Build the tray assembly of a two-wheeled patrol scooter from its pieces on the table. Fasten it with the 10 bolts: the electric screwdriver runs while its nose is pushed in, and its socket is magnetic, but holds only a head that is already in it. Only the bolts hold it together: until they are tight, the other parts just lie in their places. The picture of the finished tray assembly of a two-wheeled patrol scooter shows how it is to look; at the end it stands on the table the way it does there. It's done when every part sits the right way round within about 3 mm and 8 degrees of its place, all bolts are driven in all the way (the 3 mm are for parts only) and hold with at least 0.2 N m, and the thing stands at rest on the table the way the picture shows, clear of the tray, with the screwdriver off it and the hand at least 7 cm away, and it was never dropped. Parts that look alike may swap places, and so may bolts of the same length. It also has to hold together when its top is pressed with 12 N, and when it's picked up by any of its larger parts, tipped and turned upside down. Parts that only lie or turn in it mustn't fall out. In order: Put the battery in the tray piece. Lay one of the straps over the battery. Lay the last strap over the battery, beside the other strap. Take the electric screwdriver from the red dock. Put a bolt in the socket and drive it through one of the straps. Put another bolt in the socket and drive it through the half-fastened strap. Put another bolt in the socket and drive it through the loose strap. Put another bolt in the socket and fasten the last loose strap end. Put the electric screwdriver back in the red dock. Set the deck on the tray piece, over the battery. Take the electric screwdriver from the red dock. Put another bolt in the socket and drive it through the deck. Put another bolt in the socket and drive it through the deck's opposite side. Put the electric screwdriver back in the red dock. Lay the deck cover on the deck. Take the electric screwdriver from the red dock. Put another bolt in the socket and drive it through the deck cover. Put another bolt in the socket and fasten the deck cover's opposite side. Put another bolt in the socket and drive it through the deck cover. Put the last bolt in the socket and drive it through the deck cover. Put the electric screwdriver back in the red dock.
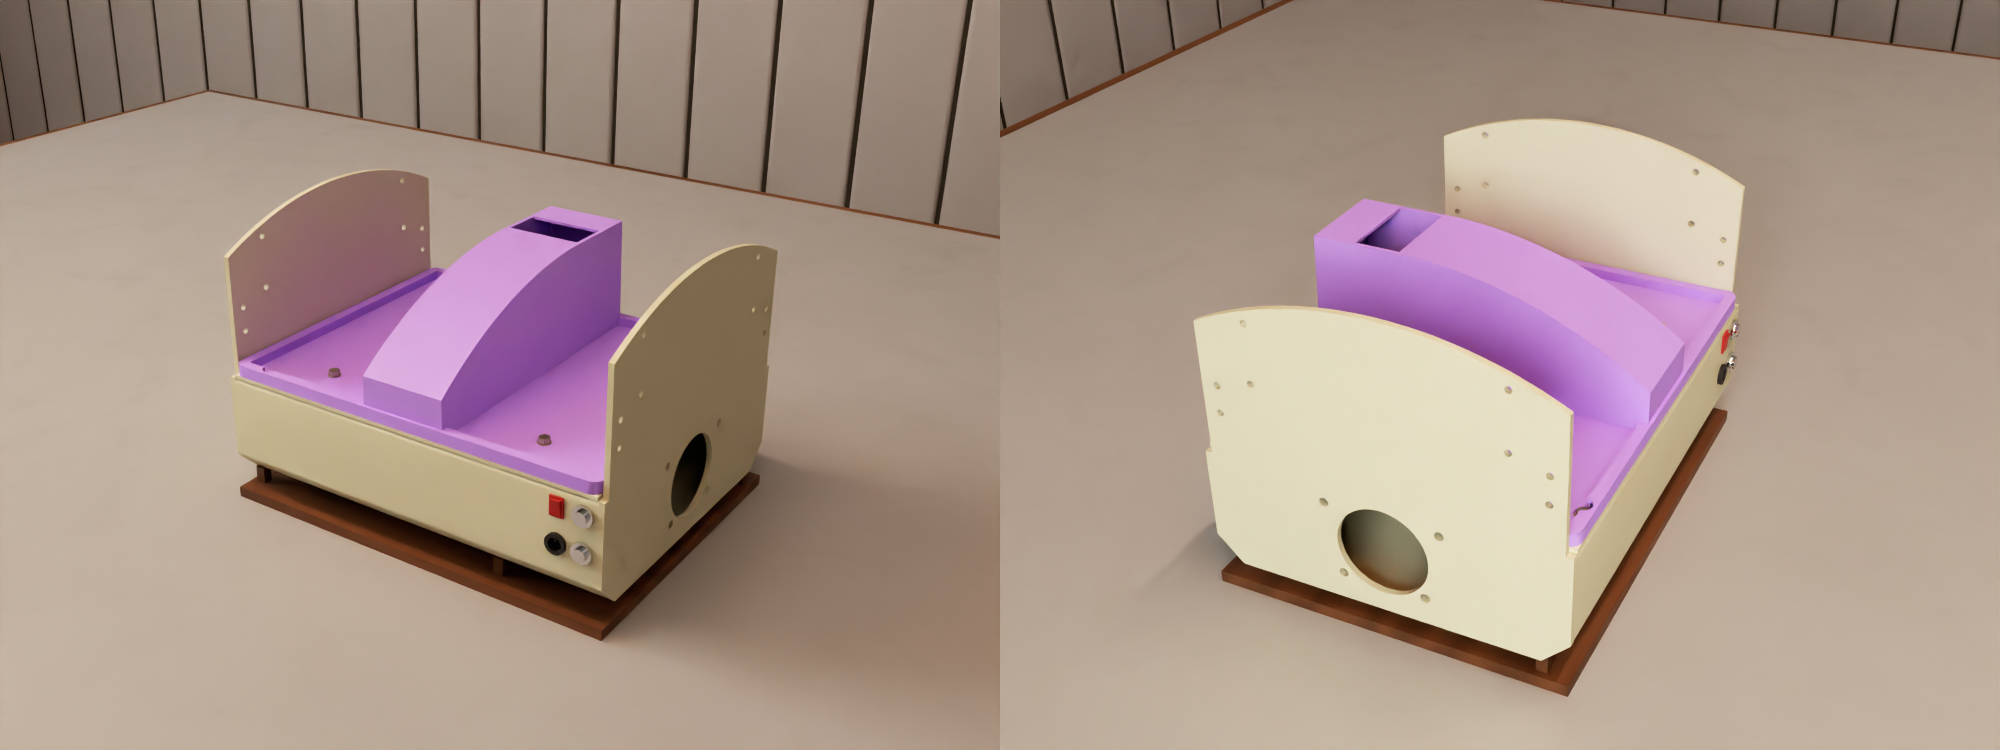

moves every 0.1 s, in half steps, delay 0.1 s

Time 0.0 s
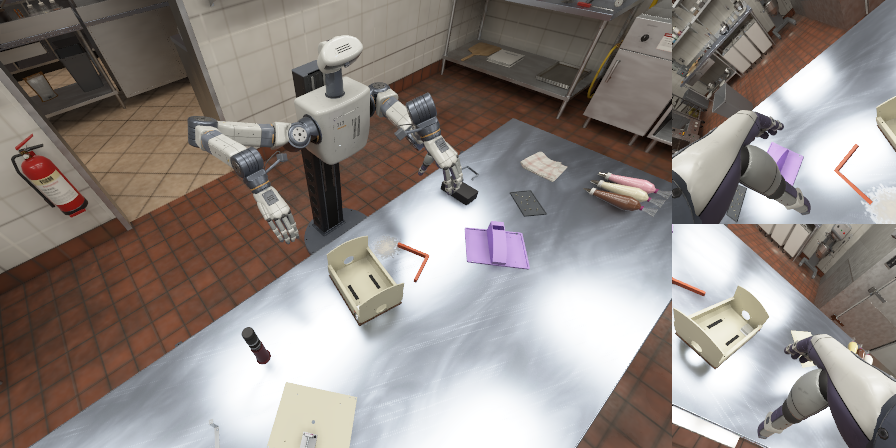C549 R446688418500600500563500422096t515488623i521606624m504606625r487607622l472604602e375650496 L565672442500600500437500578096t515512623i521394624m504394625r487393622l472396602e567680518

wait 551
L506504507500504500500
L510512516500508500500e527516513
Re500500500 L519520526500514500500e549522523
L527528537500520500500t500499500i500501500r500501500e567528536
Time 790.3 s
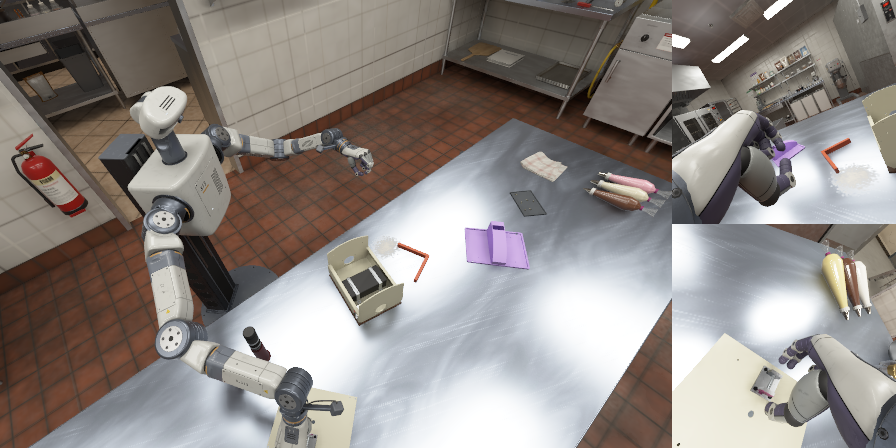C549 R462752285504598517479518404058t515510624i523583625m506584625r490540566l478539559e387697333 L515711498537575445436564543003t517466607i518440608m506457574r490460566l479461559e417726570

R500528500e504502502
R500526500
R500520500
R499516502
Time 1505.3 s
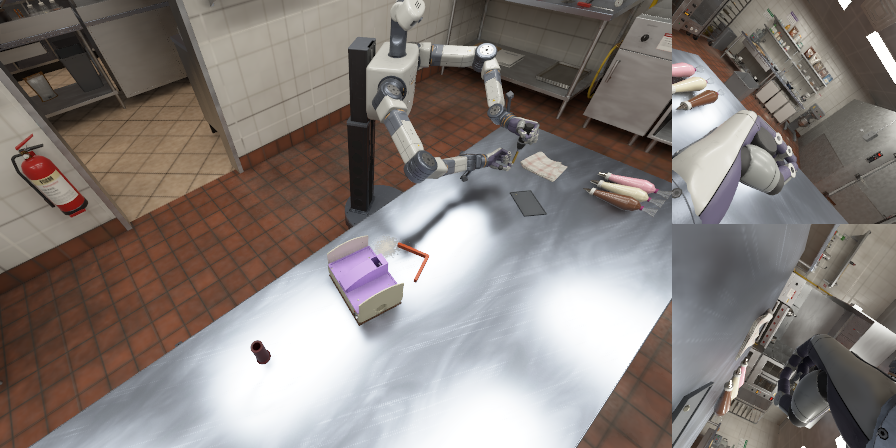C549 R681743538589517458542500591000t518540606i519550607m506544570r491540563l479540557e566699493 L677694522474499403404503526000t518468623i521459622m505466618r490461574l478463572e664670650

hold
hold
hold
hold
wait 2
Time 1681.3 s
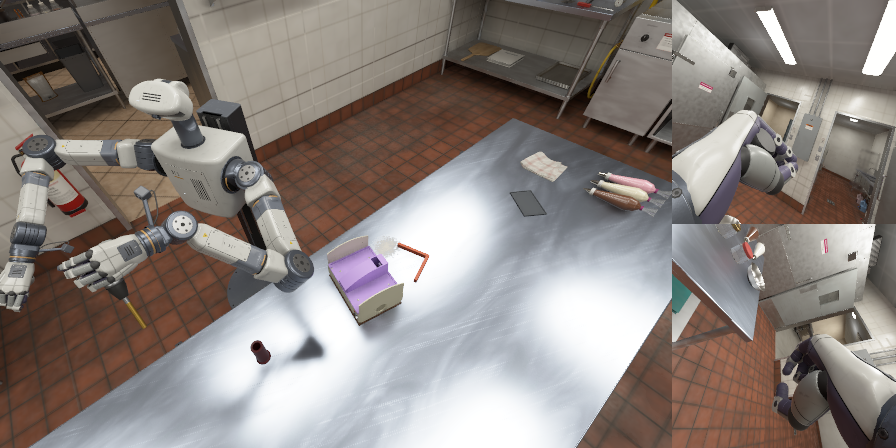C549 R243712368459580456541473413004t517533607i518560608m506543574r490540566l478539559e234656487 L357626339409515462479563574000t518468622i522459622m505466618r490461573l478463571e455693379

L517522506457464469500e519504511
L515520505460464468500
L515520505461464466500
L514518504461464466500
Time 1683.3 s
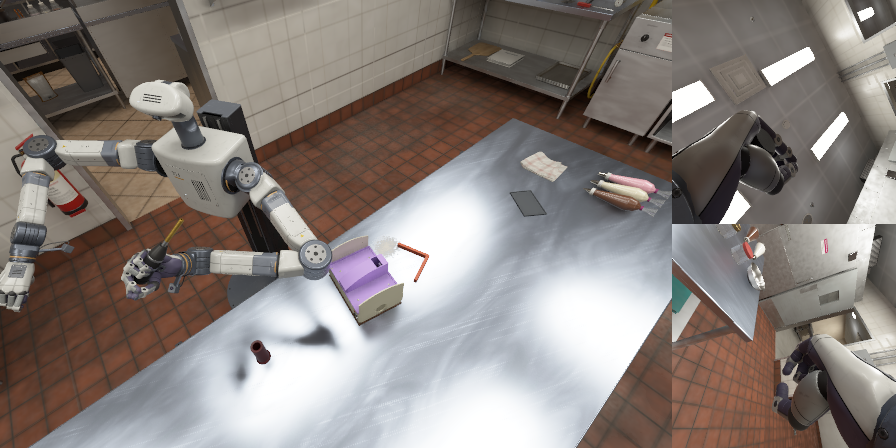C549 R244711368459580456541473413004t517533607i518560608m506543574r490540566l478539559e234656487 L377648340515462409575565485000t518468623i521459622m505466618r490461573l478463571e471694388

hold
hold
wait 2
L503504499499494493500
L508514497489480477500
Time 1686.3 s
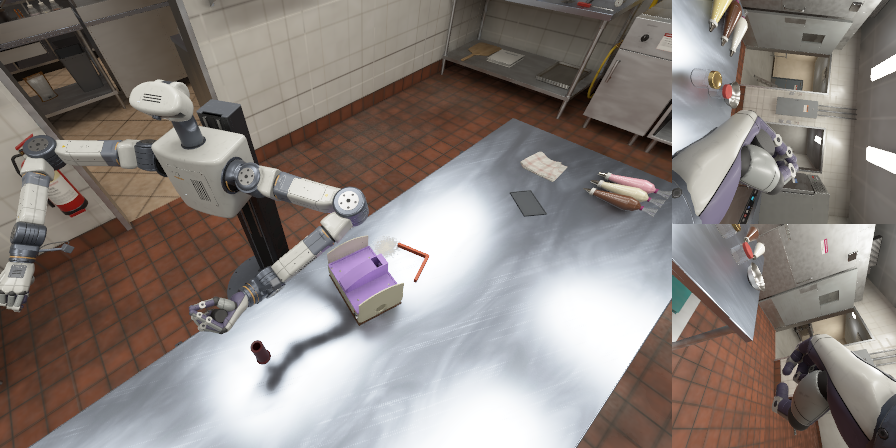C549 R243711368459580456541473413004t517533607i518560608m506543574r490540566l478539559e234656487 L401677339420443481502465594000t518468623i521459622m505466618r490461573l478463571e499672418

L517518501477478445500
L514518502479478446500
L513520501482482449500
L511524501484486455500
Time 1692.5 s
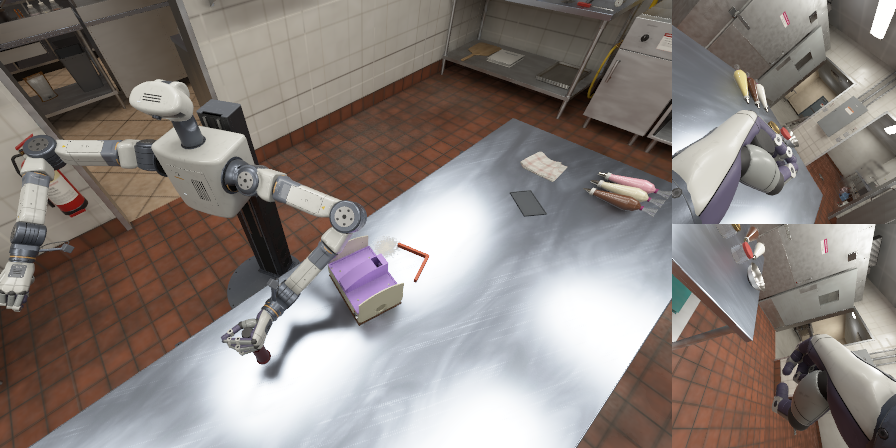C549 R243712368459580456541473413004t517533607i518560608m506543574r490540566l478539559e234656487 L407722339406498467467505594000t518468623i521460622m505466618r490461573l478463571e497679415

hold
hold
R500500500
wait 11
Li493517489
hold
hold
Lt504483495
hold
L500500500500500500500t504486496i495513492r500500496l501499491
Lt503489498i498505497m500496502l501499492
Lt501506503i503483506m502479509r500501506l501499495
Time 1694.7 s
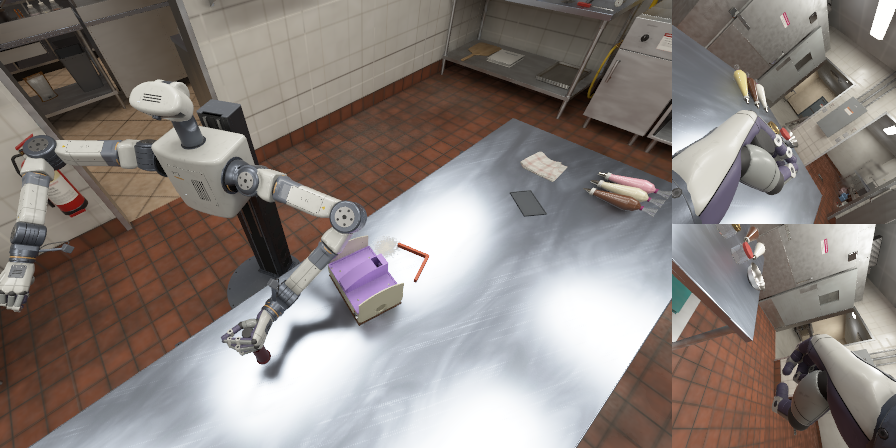C549 R244712368459580456541473413004t517533607i518560608m506543574r490540566l478539559e234656487 L407722339406497467467505594000t518469623i521460622m505466618r490461573l478463571e497679415

Lt499525504i504455507m503453512r498488531l502499514
Lt497541500i502442502m500444507r496458548l497474535
Lt497534497m498454500r496436539l493443533
Li497479496m497475497r499445516l493441516
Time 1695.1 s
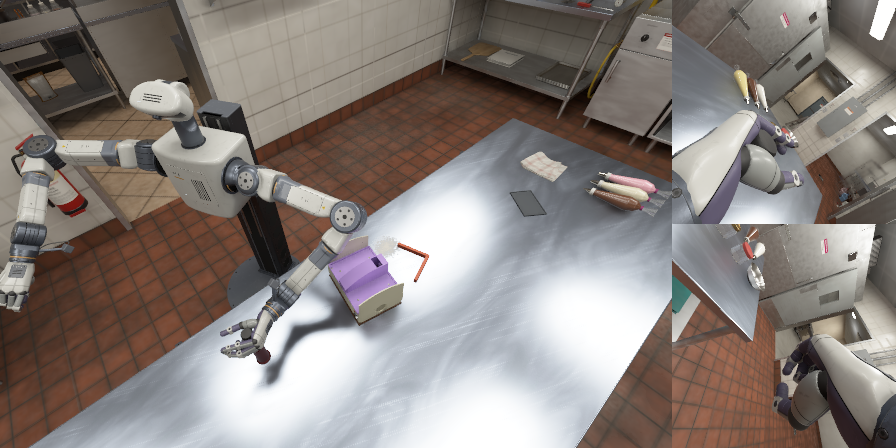C549 R244711368459580456541473413004t517533607i518560608m506543574r490540566l478539559e234656487 L407722339405498467467505594070t516498626i525412629m507415629r487438616l477451599e497679415

Lt499509498i497487497m498488498l496461497
Lm498492498r501489498l500484494
Ll501493496
Lm500497499
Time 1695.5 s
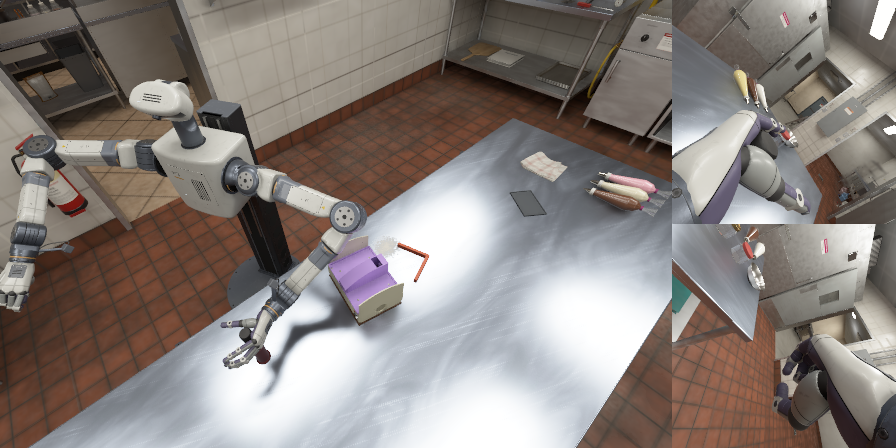C549 R244711368459580456541473413004t517533607i518560608m506543574r490540566l478539559e234656487 L407722339405498467467505594096t515512623i521398626m504397626r487395622l471400604e497679415

Ll500498499
hold
hold
hold
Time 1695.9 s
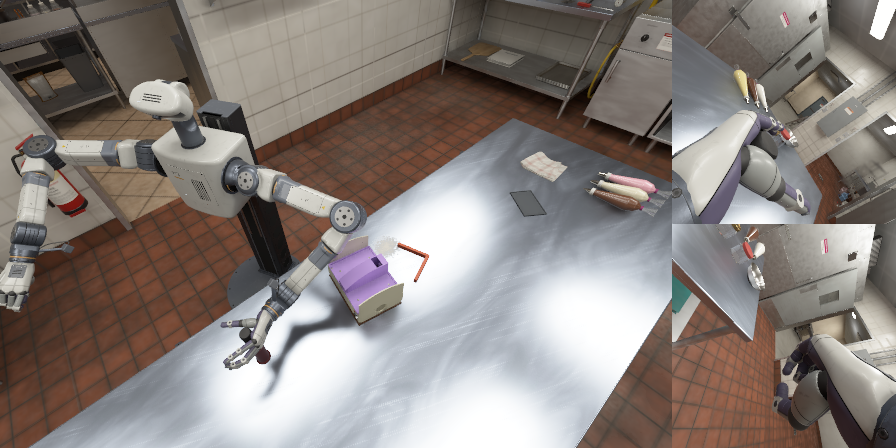C549 R243712368459580456541473413004t517533607i518560608m506543574r490540566l478539559e234656487 L407722339405498467467505594096t515512623i521396625m504394625r487393621l472397603e497679415

hold
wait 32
L504500502
L513498506
L524500509
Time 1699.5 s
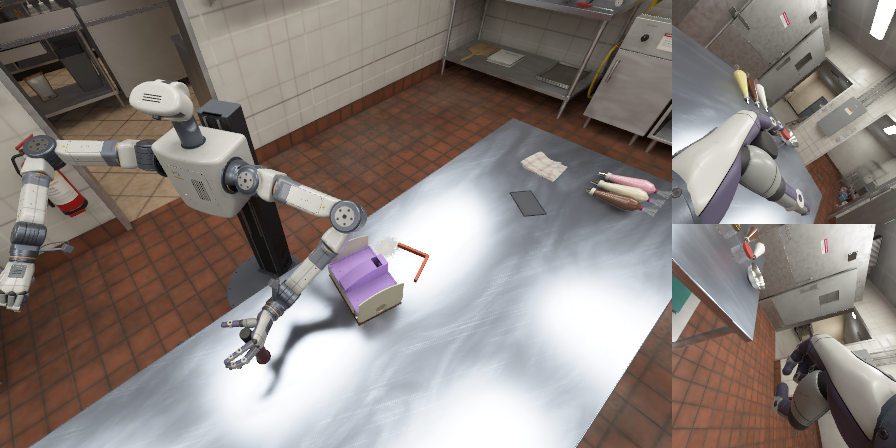C549 R243712368459580456541473413004t517533607i518560608m506543574r490540566l478539559e234656487 L407722340405498467467505594096t515512623i521396625m504394625r487393621l472395602e497679415

L538500513
L555498519
L569492523499500502500
L574486526499498506500
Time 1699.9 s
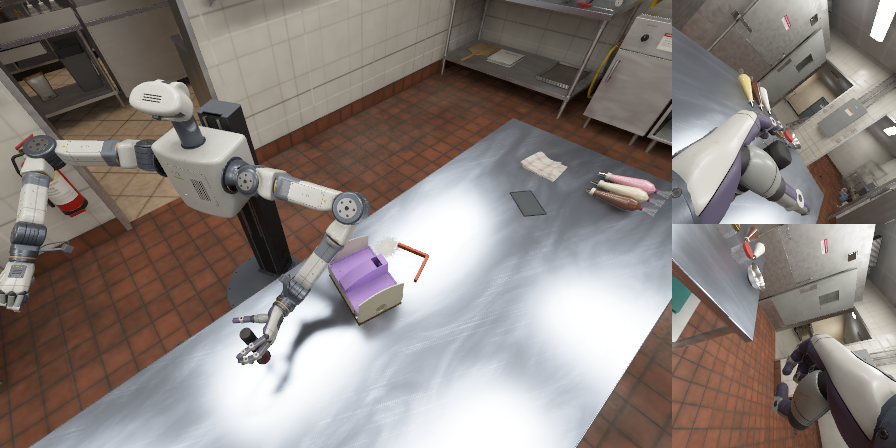C549 R243712368459580456541473413004t517533607i518560608m506543574r490540566l478539559e234656487 L417721343406498467467505594096t515513623i521396625m504394625r487393621l472395602e499674419

L570478524496494514500
L555472519492490523500
L540464510487484532500
L521454499485480542500
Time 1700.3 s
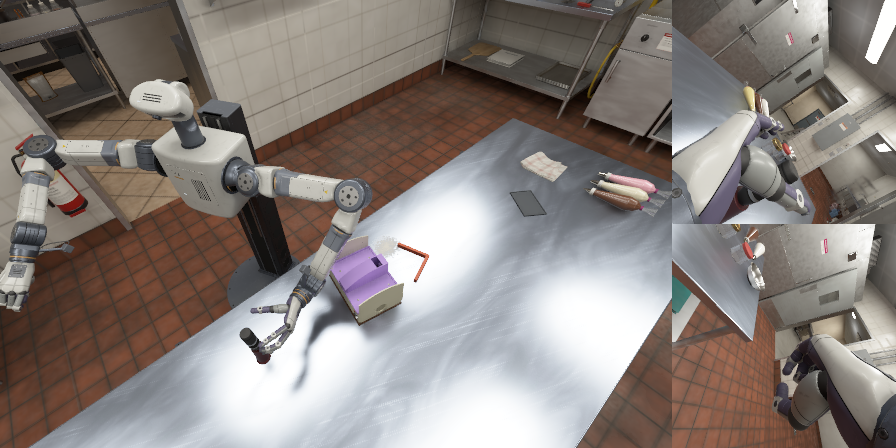C549 R244711368459580456541473413004t517533607i518560608m506543574r490540566l478539559e234656487 L431715348409484462461505592096t515513623i521396625m504394625r487393621l472395602e501666424

L507448490483480550500
L500444487483478556500
L498442486484478559500
L497442488483480560500
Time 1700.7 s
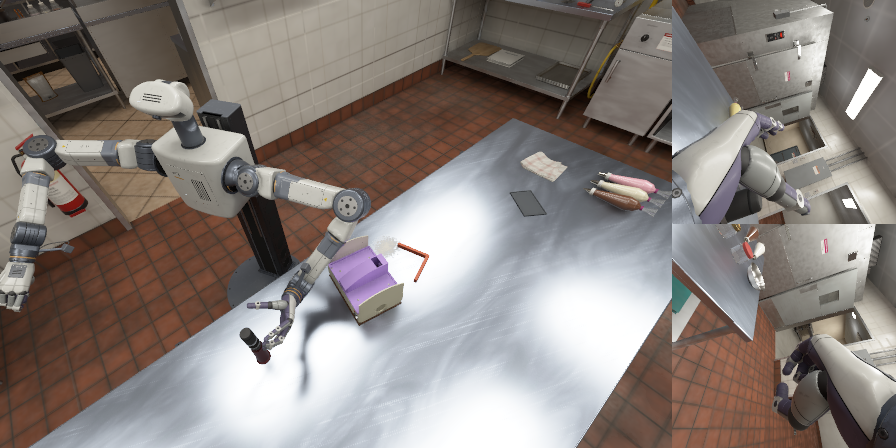C549 R244711368459580456541473413004t517533607i518560608m506543574r490540566l478539559e234656487 L433702345429448453446498584096t515513623i521396625m504394625r487393621l472395602e500672420

L494444489483484560500
L495442487484484561500
L493440486485486559500
L492440485484488561500
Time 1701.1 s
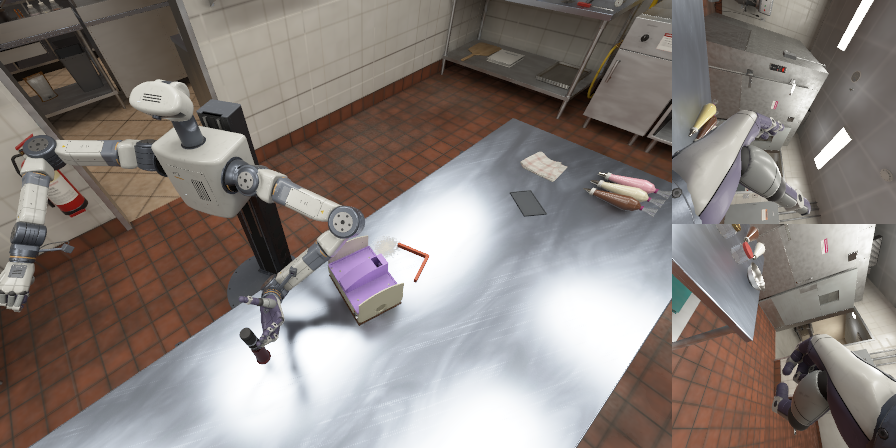C549 R244711368459580456541473413004t517533607i518560608m506543574r490540566l478539559e234656487 L434689343466418454440481578096t515513623i521396625m504394625r487393621l472395602e495682413

L493444481486488562500
L496450476486490562500e454534447
L498458471486490562500
L497468459489492561500
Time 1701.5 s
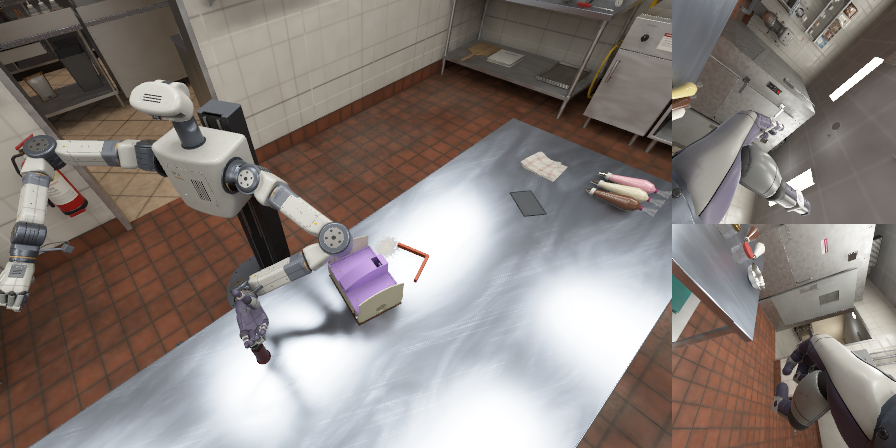C549 R243712368459580456541473413004t517533607i518560608m506543574r490540566l478539559e234656487 L435677338511408463447463576096t515513623i521396625m504394625r487393621l472395602e487691402

L499478451489492561500
L502486444488494563500e432550461
L507492439490494564500e428566470
L510496436493494563500e421570476
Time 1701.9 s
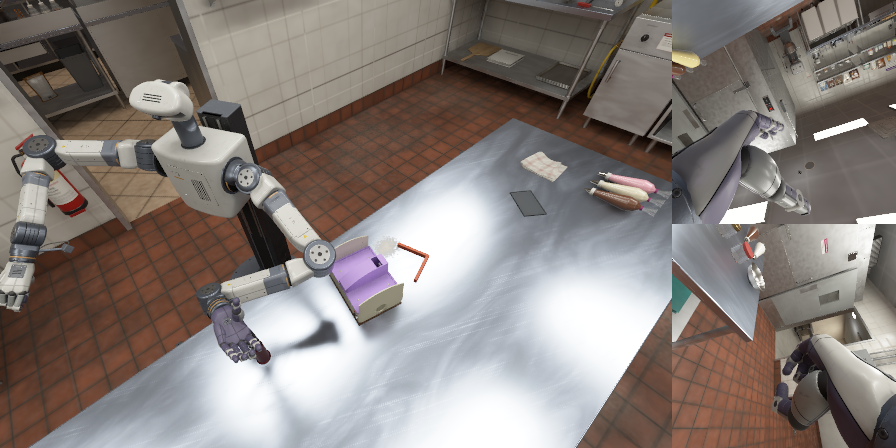C549 R243711368459580456541473413004t517533607i518560608m506543574r490540566l478539559e234656487 L437672328554421472464448578096t515513623i521396625m504394625r487393621l472395602e473699392

L513496435491496562500e417556474
L517496435491496562500
L514496447493498552500
L506494472498500528500
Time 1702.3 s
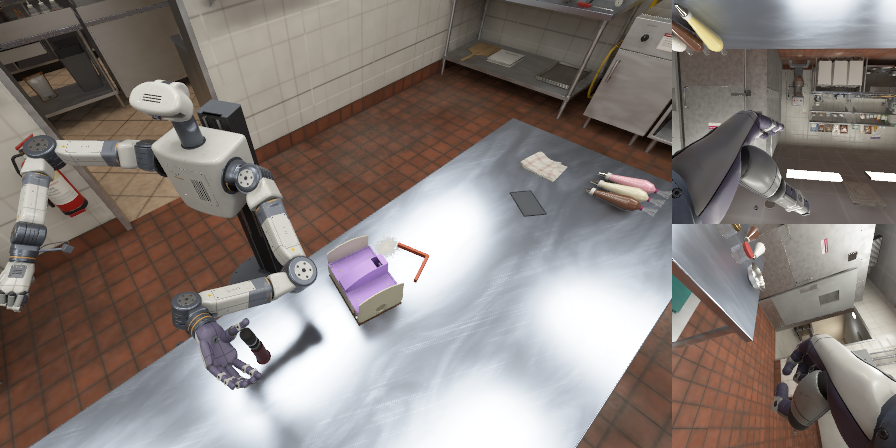C549 R243712368459580456541473413004t517533607i518560608m506543574r490540566l478539559e234656487 L441673314586453480487442580096t515513623i521396625m504394625r487393621l472395602e456710386

L502498492
L503498499500502500500
L502500501
hold
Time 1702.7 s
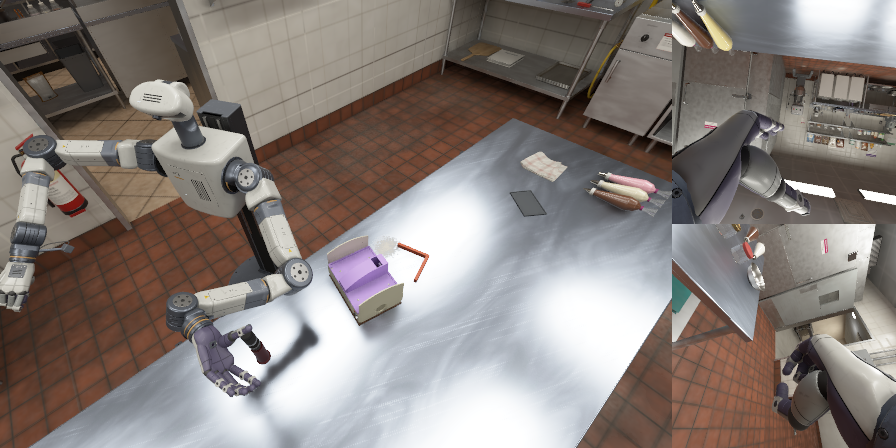C549 R244711368459580456541473413004t517533607i518560608m506543574r490540566l478539559e234656487 L442673312589459480491441580096t515513623i521396625m504394625r487393621l472395602e452710384

hold
hold
hold
L505498485498498514500
L511496459497498539500
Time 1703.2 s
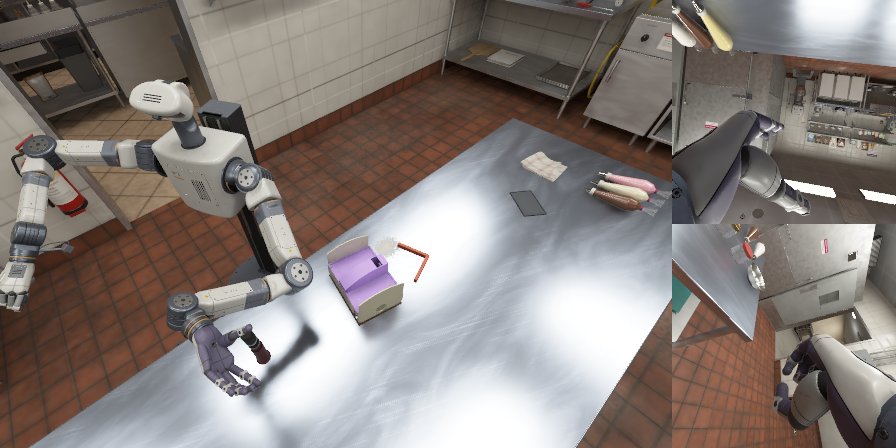C549 R244711368459580456541473413004t517533607i518560608m506543574r490540566l478539559e234656487 L442673312589460480492441581096t515513623i521396625m504394625r487393621l472395602e452710384

L515494441495498557500
L514492433494498564500
L515496436496498565500
L516500443496500565500
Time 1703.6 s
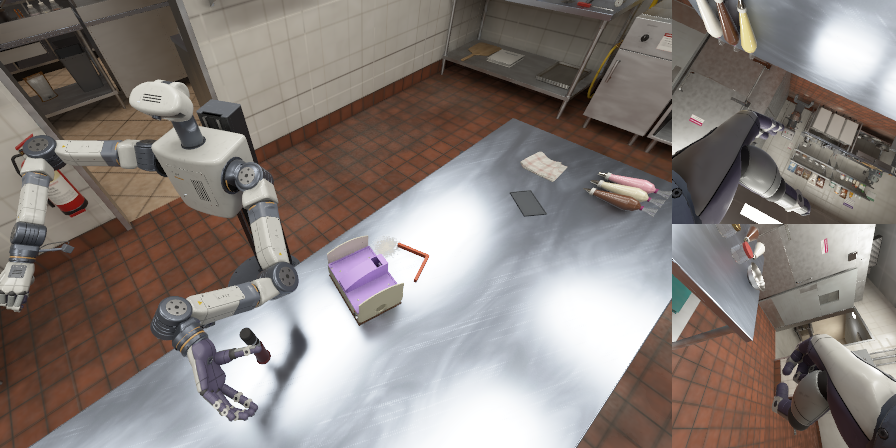C549 R243712368459580456541473413004t517533607i518560608m506543574r490540566l478539559e234656487 L445673299598499483514445583096t515513623i521396625m504394625r487393621l472395602e442705378

L516508452496502565500
L514518460498502565500
L510530469501502564500
L511542476501502564500
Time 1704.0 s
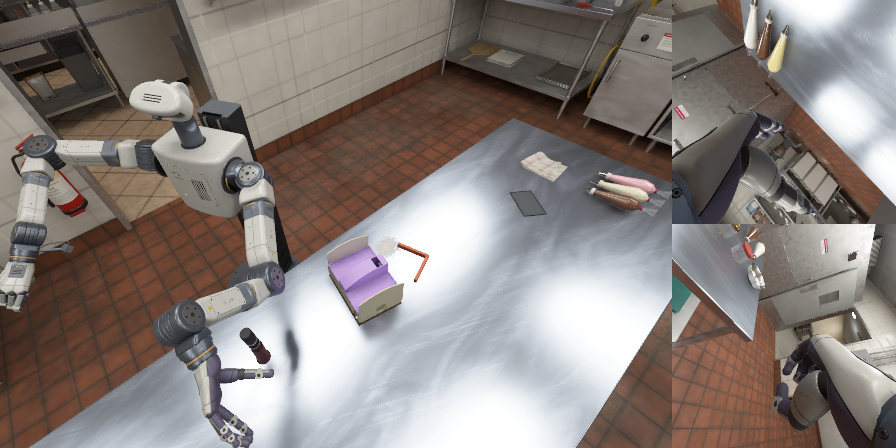C549 R243711368459580456541473413004t517533607i518560608m506543574r490540566l478539559e234656487 L448678289588545483537459583096t515513623i521396625m504394625r487393621l472395602e434698374

L511550481501502564500
L512556484502504563500
L514560484502504563500
L514562484503504563500
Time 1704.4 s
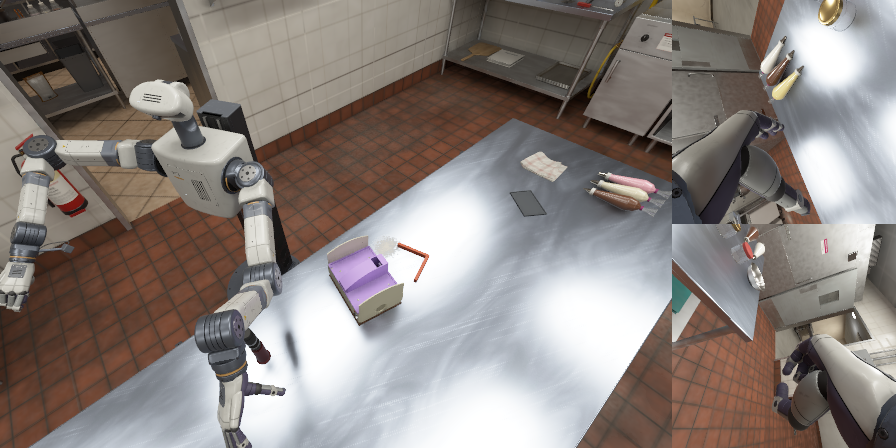C549 R243712368459580456541473413004t517533607i518560608m506543574r490540566l478539559e234656487 L449690285557580482554480582096t515513623i521396625m504394625r487393621l472395602e434697373

L511562485506506562500
L510558487505506560500
L510550489503506555500
L509542491503504546500
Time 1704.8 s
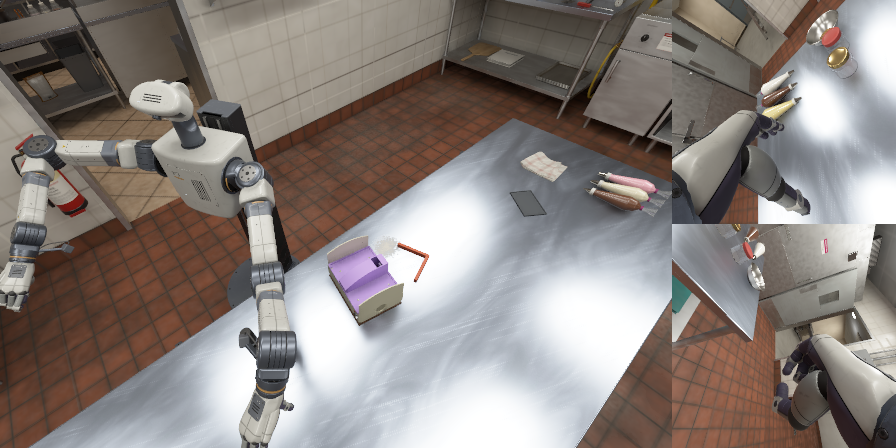C549 R243712368459580456541473413004t517533607i518560608m506543574r490540566l478539559e234656487 L450704282514598484561504579096t515513623i521396625m504394625r487393621l472395602e437697374

L507532494504502533500
L506522496501502521500
L503514499500502513500
hold
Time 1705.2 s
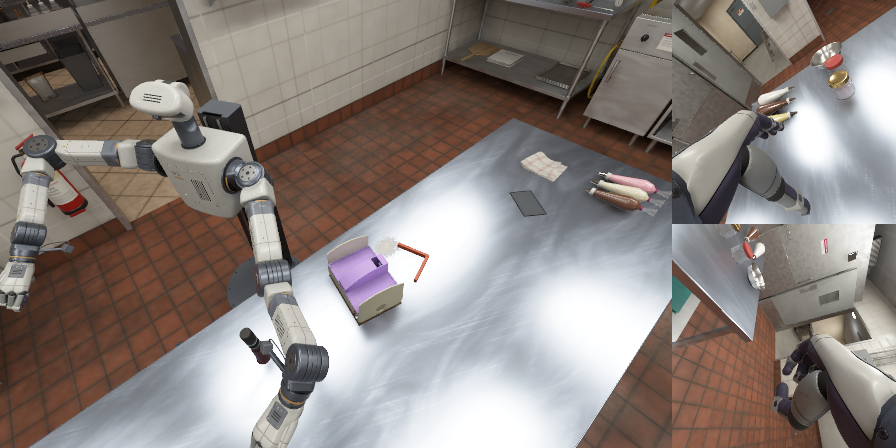C549 R244711368459580456541473413004t517533607i518560608m506543574r490540566l478539559e234656487 L450710281491599486560517578096t515513623i521396625m504394625r487393621l472395602e441694374

hold
hold
hold
hold
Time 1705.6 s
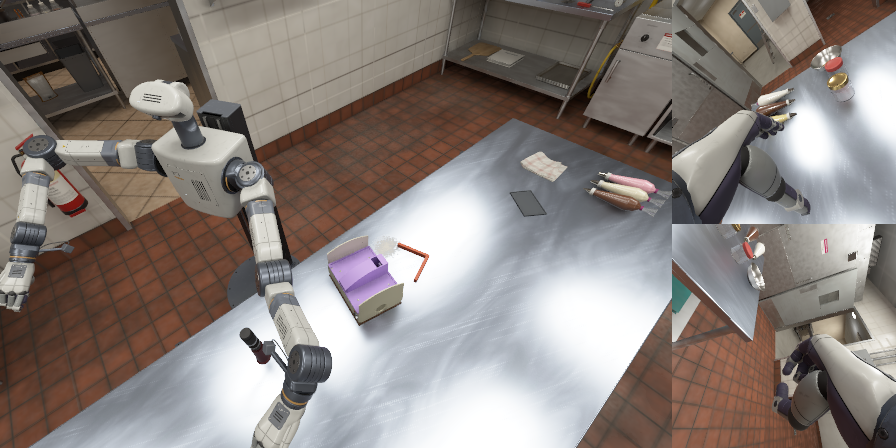C549 R243711368459580456541473413004t517533607i518560608m506543574r490540566l478539559e234656487 L450711281489598486560517578096t515513623i521396625m504394625r487393621l472395602e442694374

hold
hold
hold
hold
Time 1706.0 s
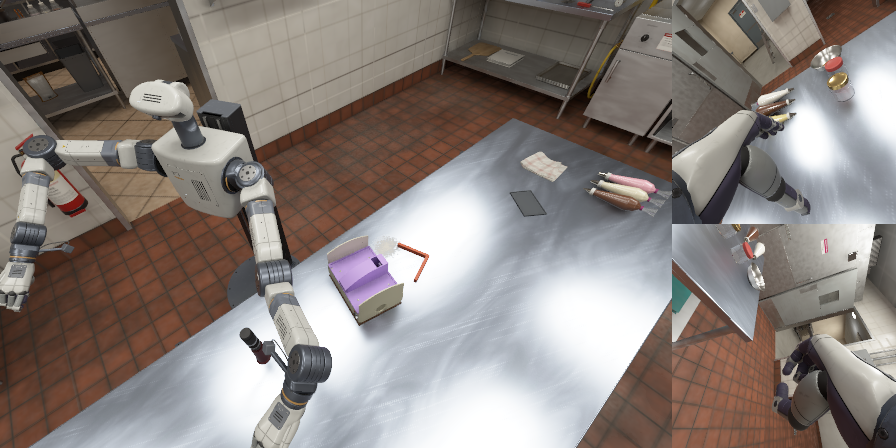C549 R243711368459580456541473413004t517533607i518560608m506543574r490540566l478539559e234656487 L450711281489598486560517578096t515513623i521396625m504394625r487393621l472395602e442694374

done
